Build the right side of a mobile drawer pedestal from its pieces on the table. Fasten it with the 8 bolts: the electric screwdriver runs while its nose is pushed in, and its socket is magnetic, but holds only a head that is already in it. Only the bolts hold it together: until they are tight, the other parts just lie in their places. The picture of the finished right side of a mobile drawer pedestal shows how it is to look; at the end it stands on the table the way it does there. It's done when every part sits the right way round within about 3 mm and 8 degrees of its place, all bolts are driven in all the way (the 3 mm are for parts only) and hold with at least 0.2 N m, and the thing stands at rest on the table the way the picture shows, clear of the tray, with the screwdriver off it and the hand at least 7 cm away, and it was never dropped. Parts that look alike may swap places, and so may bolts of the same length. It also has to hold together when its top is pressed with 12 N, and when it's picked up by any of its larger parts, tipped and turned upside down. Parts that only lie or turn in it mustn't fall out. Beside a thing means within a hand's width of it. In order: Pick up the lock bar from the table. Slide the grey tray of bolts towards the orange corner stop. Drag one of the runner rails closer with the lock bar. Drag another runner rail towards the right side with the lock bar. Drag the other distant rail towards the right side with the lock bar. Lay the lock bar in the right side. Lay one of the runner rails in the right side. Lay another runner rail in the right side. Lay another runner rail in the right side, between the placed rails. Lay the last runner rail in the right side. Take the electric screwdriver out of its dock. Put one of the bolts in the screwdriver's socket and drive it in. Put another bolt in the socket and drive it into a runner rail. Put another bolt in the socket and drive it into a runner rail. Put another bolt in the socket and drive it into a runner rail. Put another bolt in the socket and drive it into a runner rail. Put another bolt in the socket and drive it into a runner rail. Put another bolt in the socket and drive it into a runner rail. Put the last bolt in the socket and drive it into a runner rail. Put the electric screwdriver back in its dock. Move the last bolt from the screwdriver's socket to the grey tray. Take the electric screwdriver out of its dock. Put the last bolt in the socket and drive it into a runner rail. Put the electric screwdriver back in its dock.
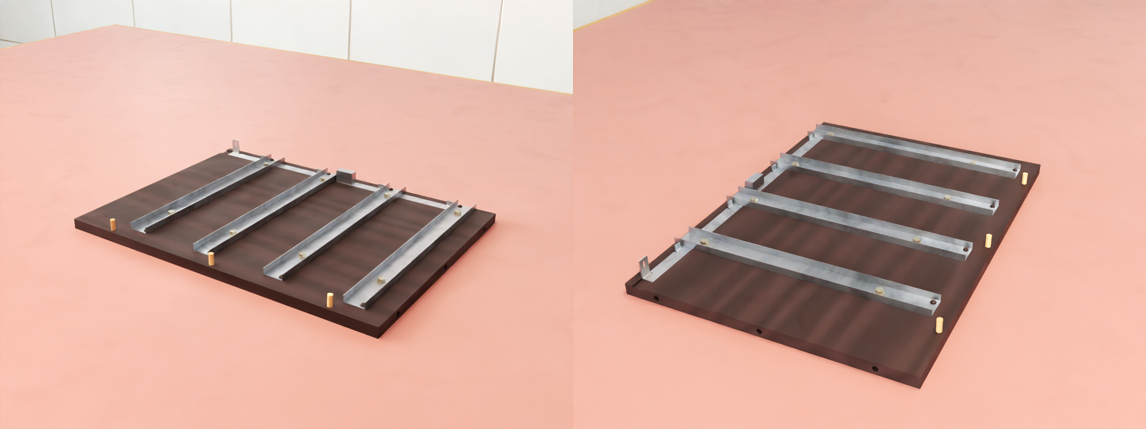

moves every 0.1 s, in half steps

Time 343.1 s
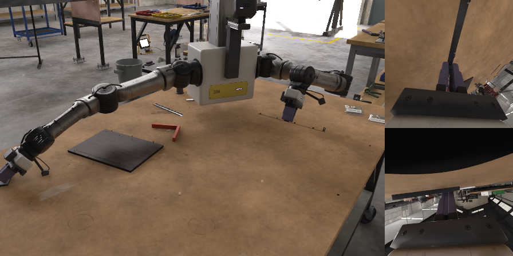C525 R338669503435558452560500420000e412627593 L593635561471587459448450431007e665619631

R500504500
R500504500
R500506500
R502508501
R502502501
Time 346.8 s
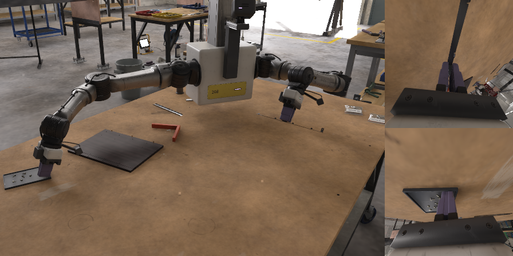C525 R373671514473593475568500426000e404619605 L591635561470586459448450431007e665619631

R591528473503488493500
R593528467503488495500
R593528467501488494500
R592526467499488493500
R590526466499488493500
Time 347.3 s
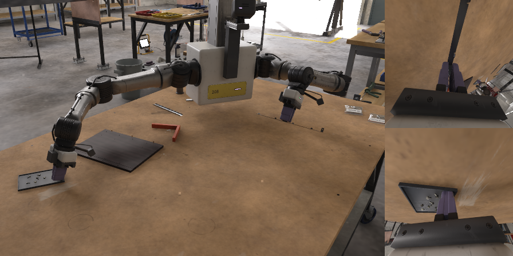C525 R385671509475594476573501432000e406620601 L591635561470586459448450431007e665619631

R590526466498488495500
R589526467498488495500
R590524466498488495500
R589524467498488495500
R590524470498486495500
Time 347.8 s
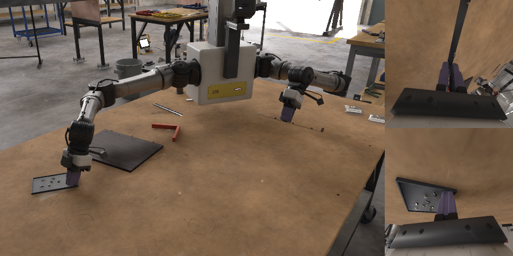C525 R401671501478594473579501439000e410623595 L592635561470587459448450431007e665619631

R589524472498486495500
R590524475498488495500
R591524477498488495500
R592524480500488496500
R591524482500488496500
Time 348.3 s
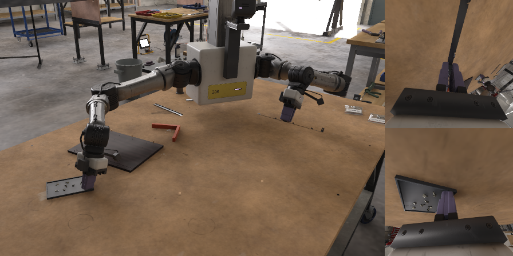C525 R416671496481594472585501447000e414625590 L592635561470586459448450431007e665619631

R592524484498488495500
R591524486498488495500
R591524486501488494500
R591524486501488494500
R591524486498488495500
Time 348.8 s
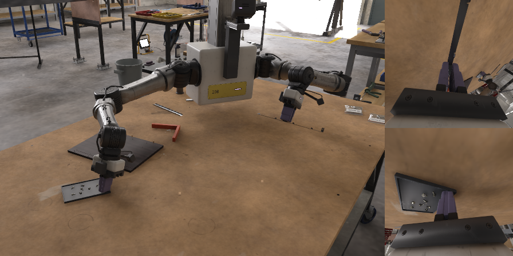C525 R430671493483594471589501454000e418627585 L592635561470586459448450431007e665619631

R592524489498486495500
R590524497500486496500
R590524506500488496500
R588524516501490494500
R584526523501490494500
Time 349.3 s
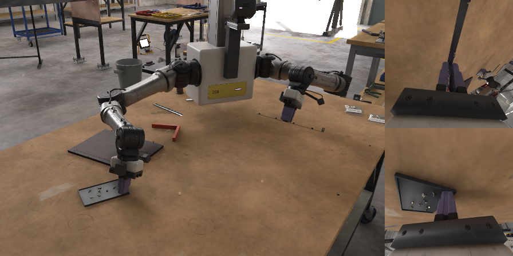C525 R447671492487594469593501463000e422629582 L592635561471586459448450431007e665619631

R584526529503488495500
R583526531503488495500
R584526534503490495500
R584528534503490495500
R583528536504488495500
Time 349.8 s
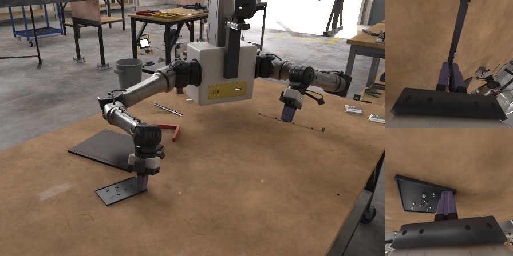C525 R460671496490594468595500470000e423630581 L592635561470586459448450431007e665619631

R582528537504488495500
R579528543504490495500
R576528550504490495500
R571528556504490495500
R563528562506490496500
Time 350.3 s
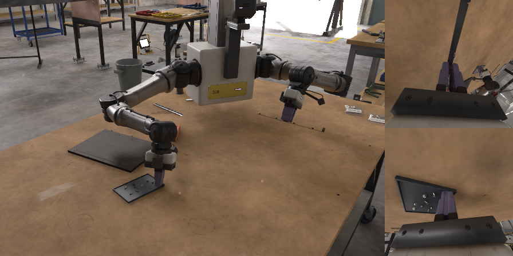C525 R474671503493594468598500478000e424631580 L592634560471586459448450431007e665619631

R560528564506492496500
R557528565506492496500
R556528567505490498500
R555528569507490499500
R557530570508490497500
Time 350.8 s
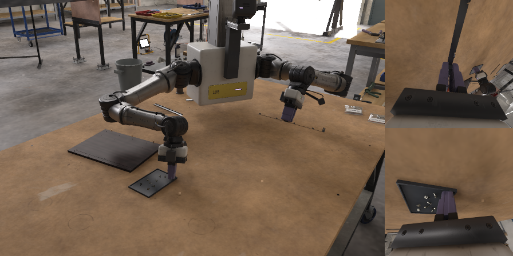C525 R484671514496595468599500485000e423632581 L592634560471586459448450431007e665619631

R557528570508490497500
R557528570508490497500
R557528570508490497500
R555528569507488499500
R555528569507488499500
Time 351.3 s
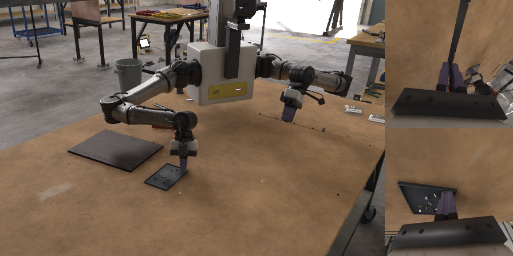C525 R495671527498595469600500494000e424633580 L592634560471586459448450431007e665619631

R555528571507488499500
R556528572508488497500
R556528572508486497500
R555526571507486499500
R555526571505486498500
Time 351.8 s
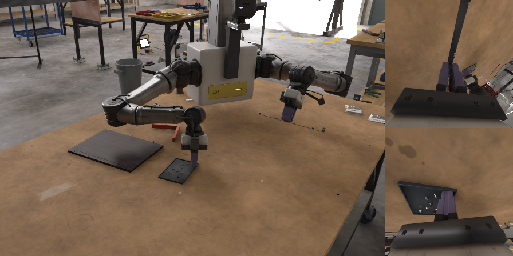C525 R505671539501596471600500504000e428635578 L592634560471586459448450431007e665619631

R556526572506486496500
R555526571508486497500
R555526569507486499500
R555524571505484498500
R555524571504484497500
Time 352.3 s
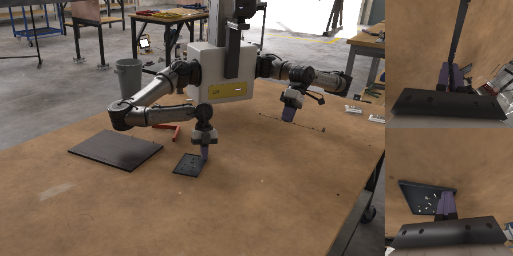C525 R515671551504596472599501516000e434638574 L592634560471586459448450431007e665619631

R549524564504486495500
R544524557506488496500
R533524542505492498500
hold
hold
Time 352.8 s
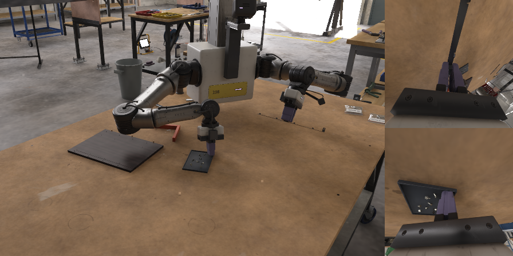C525 R521671558506596473597501523000e438640572 L592634560471586459448450431007e665619631

hold
Re522604528
hold
R514522522504500495500
R511518514
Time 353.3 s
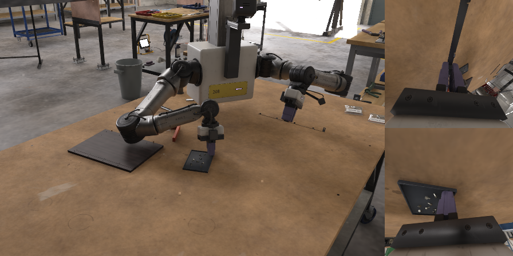C525 R521671558506596473597501524000e441651575 L593634560471586459448450431007e665618631

R505512507
R504496502e493484497
R504474502e493464488
R503450499e497446479
R501440498e497434479
